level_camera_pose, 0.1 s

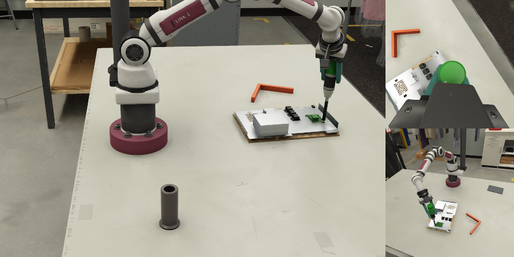R 432 572 1436, 23 87 44, 88 0 -47, 33. Camera 1496, 1 47 89, 100 -2 0
R608643609523587544588500453033

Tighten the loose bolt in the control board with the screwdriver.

R608643609530587540579500439024
